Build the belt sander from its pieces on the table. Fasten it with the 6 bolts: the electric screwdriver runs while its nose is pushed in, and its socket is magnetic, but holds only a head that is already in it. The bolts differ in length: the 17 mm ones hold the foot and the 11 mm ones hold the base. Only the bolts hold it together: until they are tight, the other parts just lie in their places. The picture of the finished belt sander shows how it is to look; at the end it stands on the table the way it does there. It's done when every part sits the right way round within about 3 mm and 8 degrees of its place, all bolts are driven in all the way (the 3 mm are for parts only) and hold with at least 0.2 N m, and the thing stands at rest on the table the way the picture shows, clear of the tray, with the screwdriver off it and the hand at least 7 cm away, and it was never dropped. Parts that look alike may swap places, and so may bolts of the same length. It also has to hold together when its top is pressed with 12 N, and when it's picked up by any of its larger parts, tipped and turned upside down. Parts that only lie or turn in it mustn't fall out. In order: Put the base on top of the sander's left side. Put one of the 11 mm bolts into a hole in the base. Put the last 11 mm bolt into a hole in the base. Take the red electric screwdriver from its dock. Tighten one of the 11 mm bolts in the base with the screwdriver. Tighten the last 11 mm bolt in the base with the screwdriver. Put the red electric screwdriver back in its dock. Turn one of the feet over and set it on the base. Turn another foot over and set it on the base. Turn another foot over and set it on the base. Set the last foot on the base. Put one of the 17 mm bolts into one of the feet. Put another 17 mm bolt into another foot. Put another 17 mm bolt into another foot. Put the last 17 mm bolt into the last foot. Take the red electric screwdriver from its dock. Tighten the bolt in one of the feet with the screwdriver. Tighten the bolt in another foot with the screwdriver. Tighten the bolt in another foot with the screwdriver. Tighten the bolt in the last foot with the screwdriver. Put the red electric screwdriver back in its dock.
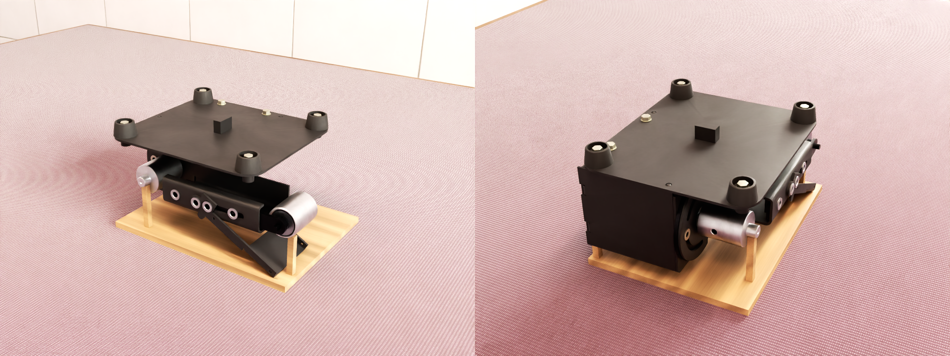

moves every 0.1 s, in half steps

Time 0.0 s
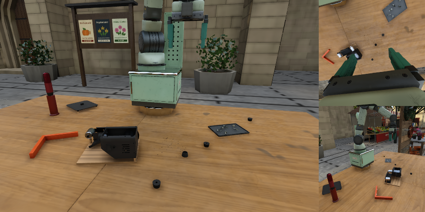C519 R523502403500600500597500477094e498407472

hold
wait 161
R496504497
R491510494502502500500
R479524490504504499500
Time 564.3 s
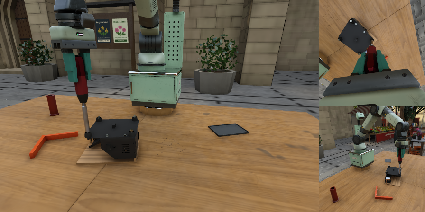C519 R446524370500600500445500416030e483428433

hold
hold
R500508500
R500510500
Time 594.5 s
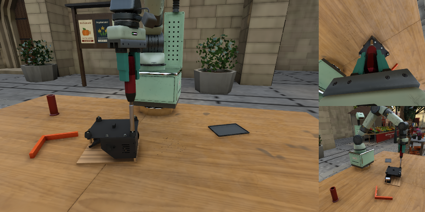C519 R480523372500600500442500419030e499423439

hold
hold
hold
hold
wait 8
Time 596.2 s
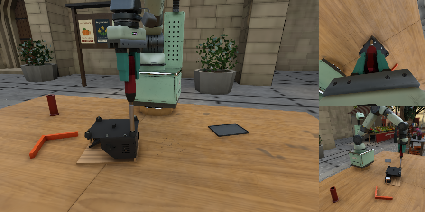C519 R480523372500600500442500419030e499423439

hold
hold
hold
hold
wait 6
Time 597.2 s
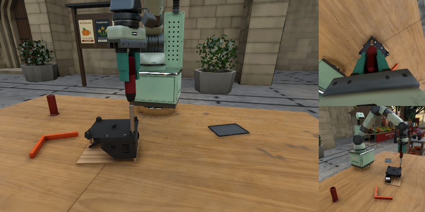C519 R480523372500600500442500419030e499423439

hold
hold
hold
hold
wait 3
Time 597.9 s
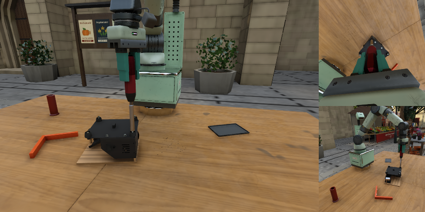C519 R480523372500600500442500419030e499423439

hold
hold
hold
hold
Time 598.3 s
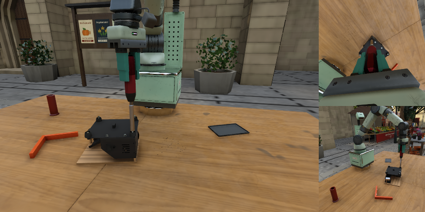C519 R480523372500600500442500419030e499423439

hold
hold
hold
hold
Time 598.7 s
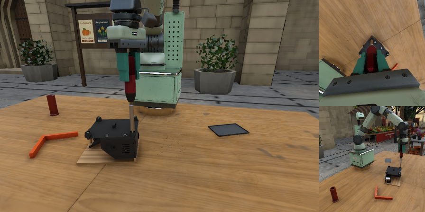C519 R480523372500600500442500419030e499423439

hold
hold
hold
hold
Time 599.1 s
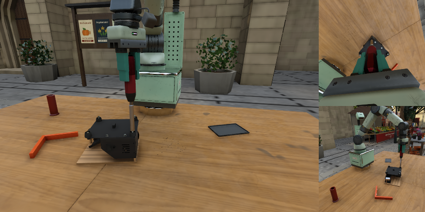C519 R480523372500600500442500419030e499423439

hold
hold
hold
hold
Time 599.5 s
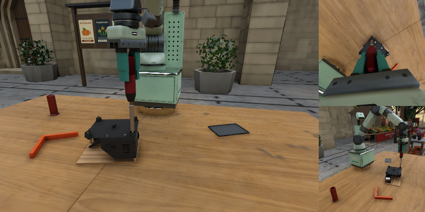C519 R480523372500600500442500419030e499423439

hold
hold
hold
hold
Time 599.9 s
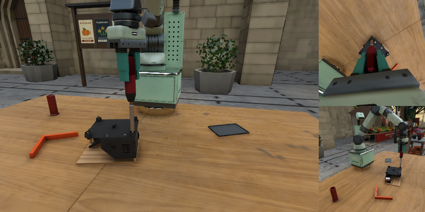C519 R480523372500600500442500419030e499423439

hold
hold
hold
hold
hold
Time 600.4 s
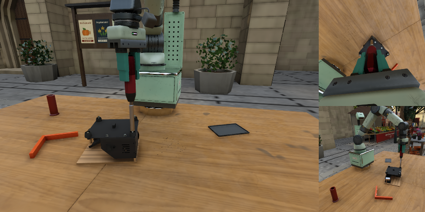C519 R480523372500600500442500419030e499423439

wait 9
R502502500
R502500500
R502498500
R500498502
R500496502
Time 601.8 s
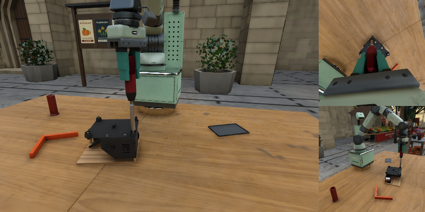C519 R480523372500600500442500419030e499423439

R500498500
R500498500
hold
R498498502
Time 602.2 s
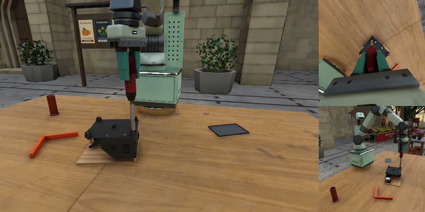C519 R480523372501600500442500419030e499422440

hold
hold
hold
hold
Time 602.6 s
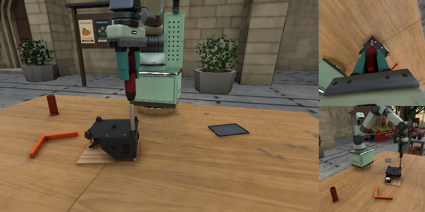C519 R480523372501600500442500419030e499422440

hold
hold
hold
hold
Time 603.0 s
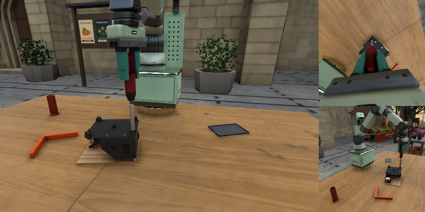C519 R480523372501600500442500419030e499422440

R500498498
hold
R498500498
R498502498
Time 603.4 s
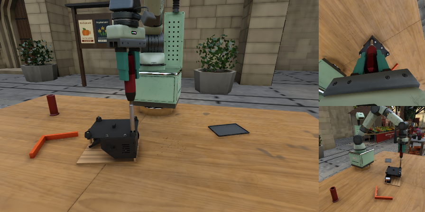C519 R480523372500600500442500419030e499423439

R498502500
R500502502
R500502502
R500504500
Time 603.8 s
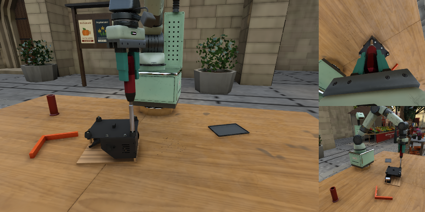C519 R480523372501600500442500419030e498423439

hold
hold
hold
hold
hold
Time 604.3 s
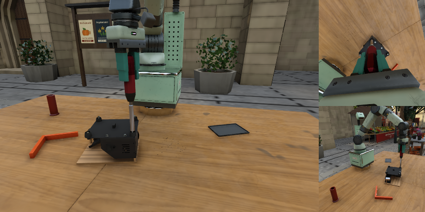C519 R480523372501600500442500419030e498423439

hold
hold
hold
hold
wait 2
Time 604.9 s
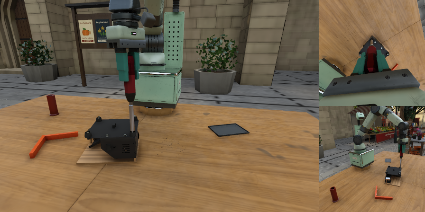C519 R480523372501600500442500419030e498423439

hold
hold
hold
hold
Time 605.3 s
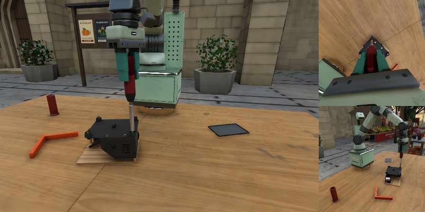C519 R480523372501600500442500419030e498423439

hold
hold
hold
hold
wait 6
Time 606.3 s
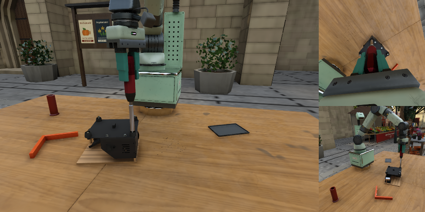C519 R480523372501600500442500419030e498423439

hold
hold
hold
hold
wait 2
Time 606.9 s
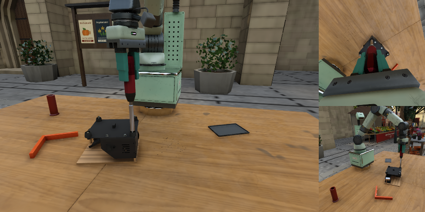C519 R480523372501600500442500419030e498423439

hold
hold
hold
hold
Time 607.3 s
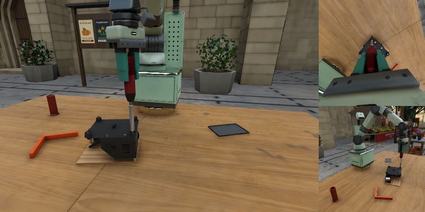C519 R480523372501600500442500419030e498423439

hold
hold
hold
hold
